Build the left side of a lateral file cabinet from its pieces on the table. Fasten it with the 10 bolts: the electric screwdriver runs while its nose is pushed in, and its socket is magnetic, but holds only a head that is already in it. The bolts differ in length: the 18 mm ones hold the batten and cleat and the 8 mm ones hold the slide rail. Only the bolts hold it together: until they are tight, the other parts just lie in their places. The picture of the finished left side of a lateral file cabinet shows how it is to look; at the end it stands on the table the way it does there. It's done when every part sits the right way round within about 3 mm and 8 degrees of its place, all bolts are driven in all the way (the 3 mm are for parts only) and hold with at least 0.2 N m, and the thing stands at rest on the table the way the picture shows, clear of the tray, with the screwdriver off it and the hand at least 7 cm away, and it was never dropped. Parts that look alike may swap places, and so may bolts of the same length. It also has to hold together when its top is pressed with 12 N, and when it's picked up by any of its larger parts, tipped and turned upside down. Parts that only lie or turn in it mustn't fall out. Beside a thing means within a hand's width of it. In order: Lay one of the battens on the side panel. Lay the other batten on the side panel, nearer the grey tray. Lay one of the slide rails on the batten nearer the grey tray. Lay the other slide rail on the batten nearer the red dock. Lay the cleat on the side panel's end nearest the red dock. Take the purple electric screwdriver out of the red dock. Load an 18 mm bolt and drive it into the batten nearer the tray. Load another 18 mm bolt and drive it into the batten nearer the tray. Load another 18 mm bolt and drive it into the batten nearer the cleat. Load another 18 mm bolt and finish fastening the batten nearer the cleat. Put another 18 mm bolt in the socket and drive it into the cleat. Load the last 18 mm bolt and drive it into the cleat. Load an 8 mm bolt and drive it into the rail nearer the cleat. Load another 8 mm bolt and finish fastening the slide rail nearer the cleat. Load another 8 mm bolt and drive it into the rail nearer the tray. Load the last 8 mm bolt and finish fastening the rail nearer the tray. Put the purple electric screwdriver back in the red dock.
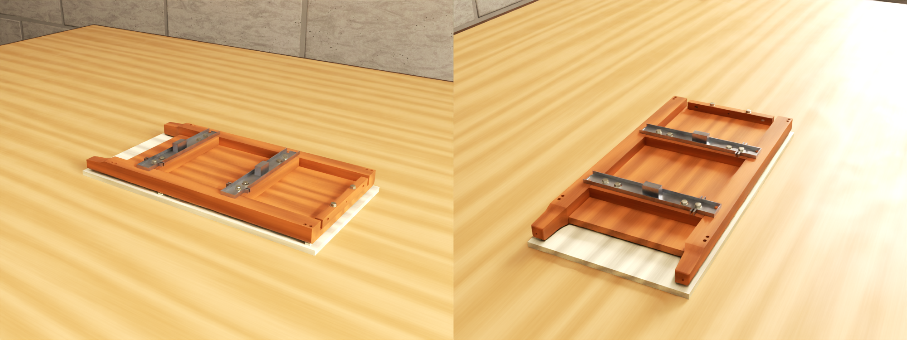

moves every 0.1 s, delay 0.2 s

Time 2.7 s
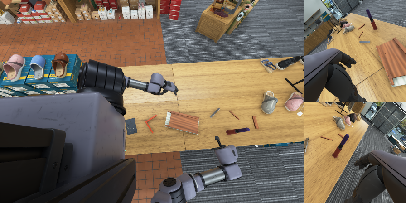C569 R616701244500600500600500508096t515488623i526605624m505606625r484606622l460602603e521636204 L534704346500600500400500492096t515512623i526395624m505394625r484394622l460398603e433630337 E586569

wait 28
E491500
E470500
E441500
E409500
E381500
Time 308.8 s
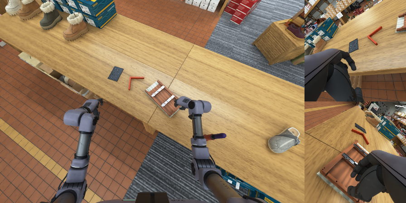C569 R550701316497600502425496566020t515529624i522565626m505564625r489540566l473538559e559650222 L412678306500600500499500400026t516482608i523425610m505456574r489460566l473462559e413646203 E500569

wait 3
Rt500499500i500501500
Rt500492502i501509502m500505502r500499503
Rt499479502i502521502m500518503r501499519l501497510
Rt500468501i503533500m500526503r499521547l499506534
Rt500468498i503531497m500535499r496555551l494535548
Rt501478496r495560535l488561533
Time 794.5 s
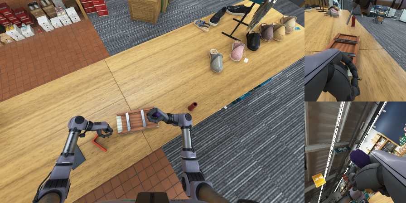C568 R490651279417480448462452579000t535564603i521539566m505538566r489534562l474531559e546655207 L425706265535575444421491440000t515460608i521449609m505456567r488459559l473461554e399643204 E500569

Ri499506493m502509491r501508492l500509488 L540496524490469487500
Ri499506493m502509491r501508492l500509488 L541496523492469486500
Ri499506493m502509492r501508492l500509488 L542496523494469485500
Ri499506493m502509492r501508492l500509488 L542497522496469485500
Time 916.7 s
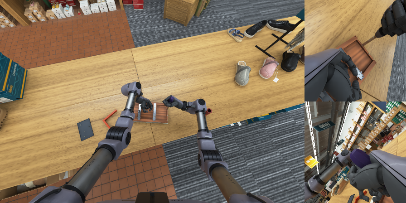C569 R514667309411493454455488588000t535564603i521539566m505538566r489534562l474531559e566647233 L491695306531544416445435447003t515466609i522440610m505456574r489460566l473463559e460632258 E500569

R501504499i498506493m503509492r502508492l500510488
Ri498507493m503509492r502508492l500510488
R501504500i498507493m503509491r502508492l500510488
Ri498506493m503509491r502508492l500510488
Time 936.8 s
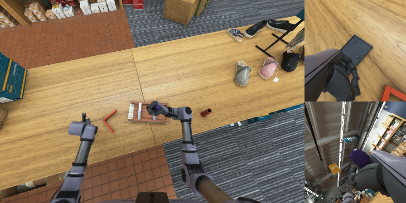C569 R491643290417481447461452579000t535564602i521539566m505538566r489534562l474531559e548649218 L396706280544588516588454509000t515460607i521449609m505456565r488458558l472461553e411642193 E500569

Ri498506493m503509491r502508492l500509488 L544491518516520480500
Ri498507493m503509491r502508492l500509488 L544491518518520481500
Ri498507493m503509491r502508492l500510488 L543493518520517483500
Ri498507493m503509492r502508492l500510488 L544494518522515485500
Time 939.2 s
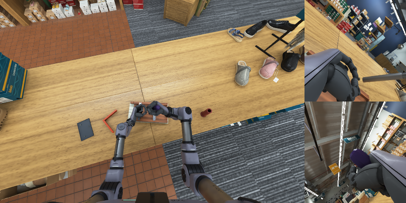C569 R489645289417481447461452579000t535564602i521539566m505538566r489534562l474531559e546651218 L488694312593516534535491407000t516460607i521449609m505456565r488458558l472461553e452651199 E500569

Ri498507493m503509492r502508492l500510488 Lt501498499
Ri498507493m503509491r502508492l500510488
Ri498507493m503509491r502508492l500510488
Ri498507493m503509491r502508492l500510488
Ri498507493m503509492r502508492l500510488
Ri498507493m503509492r502508492l500510488
Ri498507493m503509492r502508492l500510488
Ri498507493m503509492r502508492l500510488
Ri498507493m503509492r502508492l500510488
Ri498507493m503509492r502508492l500510488
Ri498506493m503509491r502508492l500510488
Ri498506493m503509491r502508492l500510488
Ri498507493m503509491r502508492l500510488
Ri498507493m503509492r502508492l500510488
Ri498507493m503509492r502508492l500510488
Ri498507493m503509492r502508492l500510488
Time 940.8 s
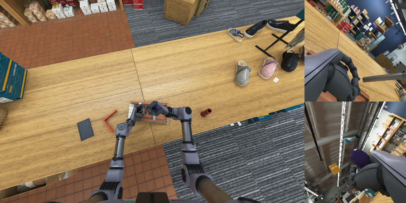C569 R489645289417481447461452579000t535564602i521539566m505538566r489534562l474531559e546651218 L488694312593516534535491407000t516460607i521449609m505456565r488458558l472461553e452651199 E500569

Ri498507493m503509492r502508492l500510488
Ri498507493m503509492r502508492l500510488
Ri498507493m503509492r502508492l500510488
Ri498507493m503509491r502508492l500510488
Ri498507493m503509491r502508492l500510488
Ri498507493m503509491r502508492l500510488
Ri498507493m503509492r502508492l500510488
Ri498507493m503509492r502508492l500510488
Ri498507493m503509492r502508492l500510488
Ri498507493m503509492r502508492l500510488
Ri498507493m503509492r502509492l500510488
Ri498507493m503509491r502509492l500510488
Ri498506493m503509491r502508492l500510488
Ri498506493m503509491r502508492l500510488
Ri498507493m503509492r502508492l500510489
Ri498507493m503509492r502508492l500510489
Ri498507493m503509492r502508492l500510488
Ri498506493m503509491r502508492l500509488
Ri498506493m503509491r502508492l500509488
Ri498506493m503509491r502508492l500509488
Ri498506493m503509491r502508492l500509488
Ri498506493m503509491r502508492l500509488
Ri498506493m503509491r502508492l500509488
Ri498506493m503509491r502508492l500509488
Ri498506493m503509491r502508492l500509488
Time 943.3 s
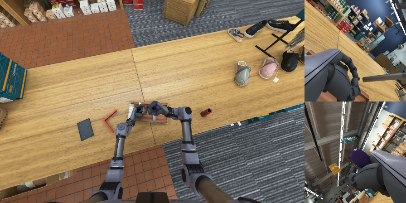C569 R489645289417481447461452579000t535564602i521539566m505538566r489534562l474531559e546651218 L488694312593516534535491407000t516460607i521449609m505456565r488458558l472461553e452651199 E500569

Ri498506493m503509491r502508492l500509488
Ri498506493m503509491r502508492l500509488
Ri498506493m503509491r502508492l500509488
Ri498506493m503509492r502508492l500509488
Ri498506493m503509492r502508492l500509488
Ri498506493m503509491r502508492l500509488
Ri498506492m503509491r502508492l500509488
Ri498506492m503509491r502508492l500509487
Ri498506493m503509491r502508492l500509487
Ri498507493m503509491r502508492l500509488
Ri498507493m503509492r502508492l500509488
Ri498507493m503509492r502508492l500509488
Ri498507493m503509492r502508492l500509488
Ri498507493m503509492r502508492l500509488
Ri498507493m503509491r502508492l500509488
Ri498507493m503509491r502508492l500509488
Ri498507493m503509491r502508492l500509488
Ri498507493m503509492r502508492l500509488
Ri498507493m503509492r502508492l500509488
Ri498507493m503509492r502508492l500509488
Ri498507493m503509491r502508492l500509488
Ri498507493m503509491r502508492l500509488
Ri498507493m503509491r502508492l500509488 L502500500
Ri498507493m503509492r502508492l500509488 L504500500
Ri498507493m503509492r502508492l500509488 L503499499
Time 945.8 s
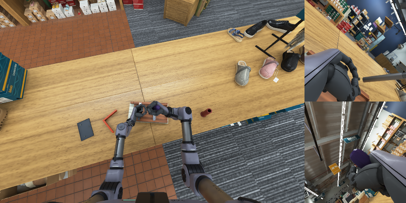C569 R489645289417481447461452579000t535564602i521539566m505538566r489534562l474531559e546651218 L488694312593516534535491407000t516460607i521449609m505456565r488458558l472461553e452651199 E500569

Ri498507493m503509492r502508492l500509488 L502498499
Ri498506493m503509492r502508492l500509488 L501497499
Ri498506493m503509491r502508492l500509488 L501497500
Ri498507493m503509491r502508492l500509488 L501497500
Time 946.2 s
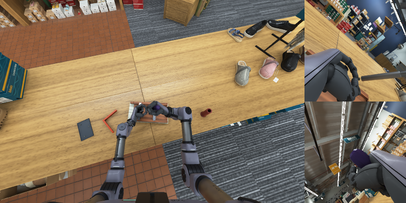C569 R489645289417481447461452579000t535564602i521539566m505538566r489534562l474531559e546651218 L489694312593516534535491407000t516460607i521449609m505456565r488458558l472461553e453651199 E500569

Ri498507493m503509491r502508492l500509488
Ri498507493m503509492r502508492l500509488 L501499499
Ri498506493m503509492r502508492l500509488
Ri498506493m503509492r502508492l500510488
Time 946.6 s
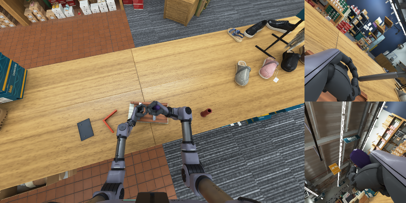C569 R489645289417481447461452579000t535564602i521539566m505538566r489534562l474531559e546651218 L489692312593516534535491407000t516460607i521449609m505456565r488458558l472461553e454651198 E500569

Ri498506493m503509491r502508492l500510488
Ri498507493m503509491r502508492l500509488
Ri498507493m503509491r502508492l500509488
Ri498507493m503509492r502508492l500509488
Ri498506493m503509492r502508492l500510488
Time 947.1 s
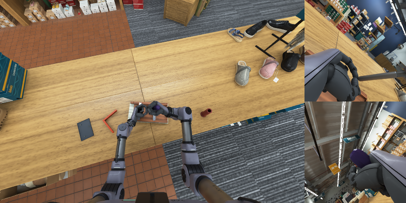C569 R489645289417481447461452579000t535564602i521539566m505538566r489534562l474531559e546651218 L489692311593516534535491407000t516460607i521449609m505456565r488458558l472461553e454651198 E500569

Ri498506493m503509492r502508492l500510488 L500500501500501500500
Ri498506493m503509491r502508492l500510488 L500499501498506501500
Ri498507493m503509491r502508492l500509488 L500499501497511503500
Ri498507493m503509491r502508492l500510488 L499499502496513504500
Ri498506493m503509492r502508492l500510488 L500499502496513504500
Ri498506493m503509492r502508492l500509488 L500499502496513504500
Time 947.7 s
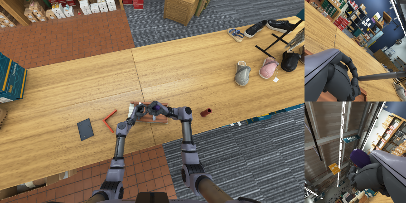C569 R491643290417482447461452579000t535564602i521539566m505538566r489534562l474531559e548649218 L492691312595518525527489404000t516460607i521449609m505456565r488458558l472461553e454649201 E500569

Ri498506493m503509492r502508492l500510488 L500499502495514504500
Ri498507493m503509491r502508492l500510488 L499499502495514504500
Ri498507493m503509491r502508492l500510488 L499499502496514504500
Ri498507493m503509491r502508492l500509488 L500500501496514504500
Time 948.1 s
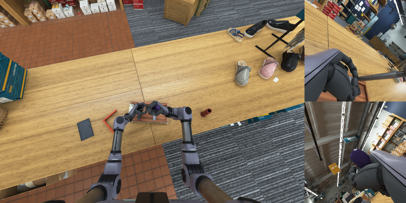C569 R491643290417482447461452579000t535564602i521539566m505538566r489534562l474531559e548649218 L492691311597525504508484402000t516460607i521449609m505456565r488458558l472461553e451650208 E500569

Ri498506493m503509492r502508492l500509488 L500499502496514504500
Ri498506493m503509492r502508492l500510488 L500499502496513504500
Ri498506493m503509492r502508492l500510488 L500499502496513505500
Ri498507493m503509491r502508492l500510488 L501499501496514504500
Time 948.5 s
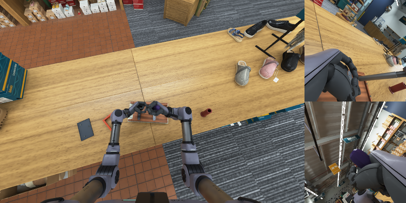C569 R489645289417481447461452579000t535564602i521539566m505538566r489534562l474531559e546651218 L489692311594530483489477403000t516460607i521449609m505456565r488458558l472461553e446651217 E500569

Ri498507493m503509491r502508492l500510488 L501499502496514504500
Ri498506493m503509491r502508492l500510488 L501499502496514504500
Ri498506493m503509492r502508492l500510488 L501500502496514504500
Ri498506493m503509492r502508491l500510488 L501500502496513504500
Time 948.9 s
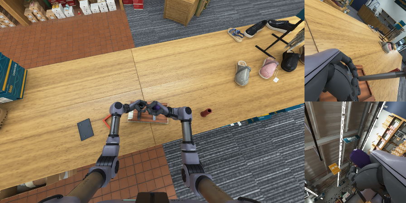C569 R489645289417481447461452579000t535564602i521539566m505538566r489534562l474531559e546651218 L489692311587533463472471409000t516460607i521449609m505456565r488458558l472461553e445649227 E500569

Ri498507493m503509492r502508491l500510488 L500500501495514504500
Ri498507493m503509491r502508492l500510488 L500500501495514505500
Ri498506493m503509491r502508492l500510488 L501499502496514504500
Ri498506493m503509491r502508492l500510488 L501499502496513504500
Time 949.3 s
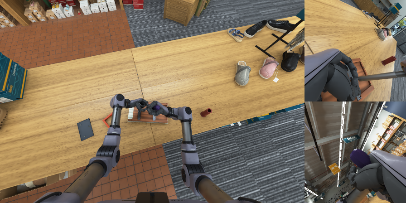C569 R489645289417481447461452579000t535564602i521539566m505538566r489534562l474531559e546651218 L489692310575535444456463418000t516460607i521449609m505456565r488458558l472461553e446645239 E500569

Ri498506493m503509492r502508492l500510488 L501499502496513504500
Ri498507493m503509492r502508492l500510488 L501500502496514504500
Ri498507493m503509492r502508492l500510488 L501500502496513504500
Ri498507493m503509491r502508492l500510488 L501500501498508503500t500497499
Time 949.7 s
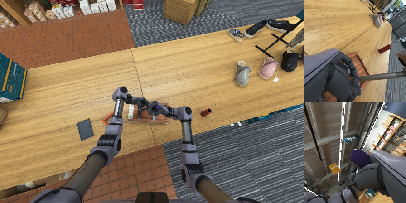C569 R489645289417481447461452579000t535564602i521539566m505538566r489534562l474531559e546651218 L489692310560535428443455431000t516460608i521449609m505456565r488458558l472461553e448639252 E500569

Ri498507493m503509491r502508492l500510488 L500500500
Ri498506493m503509492r502508492l500510488 L499502500
Ri498506493m503509492r502508492l500510488 L498504501
Ri498507493m503509492r502508492l500510488
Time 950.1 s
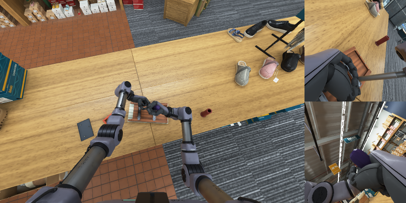C569 R489645289417481447461452578000t535564602i521539566m505538566r489534562l474531559e546651218 L489692310549534420437450440000t516460608i521449609m505456565r488458558l472461553e450632261 E500569

Ri498507493m503509492r502508492l500510488
Ri498507493m503509492r502508492l500510488
Ri498507493m503509491r502508492l500510488
Ri498507493m503509491r502508492l500510488
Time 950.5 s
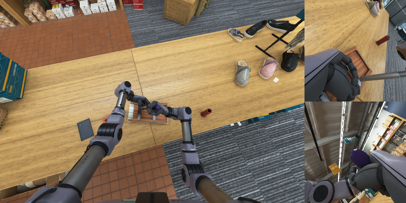C569 R489645289417481447461452579000t535564602i521539566m505538566r489534562l474531559e546651218 L488693310549534420437450440000t516459607i521450608m505456565r488458558l472461553e450631262 E500569

Ri498507493m503509491r502508492l500510488
Ri498507493m503509492r502508492l500510488
Ri498507493m503509492r502508492l500510488
Ri498507493m503509492r502508492l500510488
Ri498507493m503509492r502508492l500510488
Ri498507493m503509492r502508492l500510488
Ri498507493m503509491r502508492l500510488
Ri498507493m503509491r502508492l500510488
Ri498507493m503509491r502508492l500510488
Ri498507493m503509492r502508492l500510488
Ri498507493m503509492r502508492l500510488
Ri498507493m503509492r502508492l500510488
Ri498507493m503509492r502508492l500510488
Ri498507493m503509491r502508492l500510488
Ri498506493m503509491r502508492l500510488 Li500502499
Ri498506493m503509491r502508492l500510488
Ri498507493m503509492r502508492l500510488
Ri498507493m503509492r502508492l500510488
Ri498507493m503509492r502508492l500510488
Ri498507493m503509492r502508492l500510488
Ri498507493m503509492r502508492l500510488
Ri498507493m503509491r502508492l500510488
Ri498506493m503509491r502508492l500510488
Ri498506493m503509491r502508492l500510488
Ri498507493m503509492r502508492l500510488
Ri498507493m503509492r502508492l500510488
Ri498507493m503509492r502508492l500510488
